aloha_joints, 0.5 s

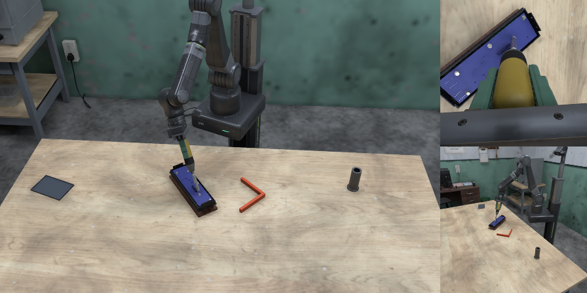R joints -4 30 98 38 39 -143, 524 70 189, 27 42 -87, 81 39 44, 36. Torso joints 459. Base. Camera 1659 827 1344, -68 -37 -64, -46 89 -2
[-0.071, 0.520, 1.717, 0.668, 0.682, -2.488, 0.32, 0.459, 0.000, 0.000, 0.000]

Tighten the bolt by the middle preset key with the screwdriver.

[-0.263, 0.486, 1.660, 0.206, 0.823, -1.946, 0.00, 0.459, 0.000, 0.000, 0.000]
